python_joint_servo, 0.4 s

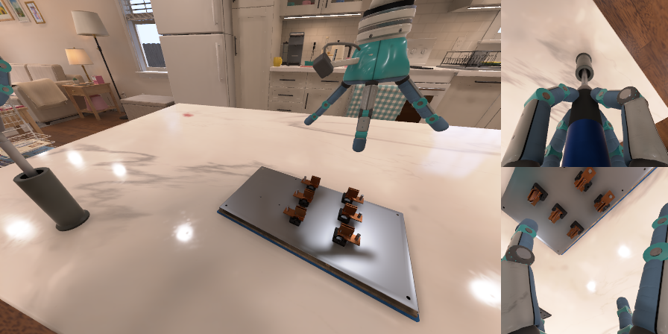R joints 87 44 -79 94 93 -91 95, 463 -166 158, -7 -13 -99, 88 -47 0, 126, tips 0 -73 123, 95 0 110, 0 73 123, -94 0 111. L joints 53 88 -39 128 -82 96 -135, 346 361 221, 0 2 -100, -99 17 1, 24, tips 0 19 122, 18 0 122, 0 -18 122, -19 0 122. Torso joints 416. Base. Camera 165 7 266, 83 7 -56, 8 -100 0
right.servo_j([1.512, 0.769, -1.382, 1.642, 1.630, -1.595, 1.654])
right.gripper.move(0.126)
right.move_thumb(0.000, -0.073, 0.123)
right.move_index(0.095, 0.000, 0.110)
right.move_middle(0.000, 0.073, 0.123)
right.move_ring(-0.094, 0.000, 0.111)
left.servo_j([0.921, 1.529, -0.678, 2.232, -1.426, 1.671, -2.364])
left.gripper.move(0.024)
left.move_thumb(0.000, 0.019, 0.122)
left.move_index(0.018, 0.000, 0.122)
left.move_middle(0.000, -0.018, 0.122)
left.move_ring(-0.019, 0.000, 0.122)
torso.move(0.416)
base.move(0.000, 0.000, 0.000)

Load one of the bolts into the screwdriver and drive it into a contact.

right.servo_j([1.512, 0.772, -1.381, 1.640, 1.632, -1.599, 1.650])
right.move_thumb(0.000, -0.073, 0.124)
right.move_index(0.097, 0.000, 0.108)
right.move_middle(0.000, 0.072, 0.123)
right.move_ring(-0.096, 0.000, 0.108)
left.servo_j([1.054, 1.547, -0.596, 2.164, -1.256, 1.801, -2.376])
left.gripper.move(0.009)
left.move_thumb(0.000, -0.010, 0.101)
left.move_index(-0.020, 0.000, 0.090)
left.move_middle(0.000, 0.019, 0.090)
left.move_ring(0.019, 0.000, 0.090)
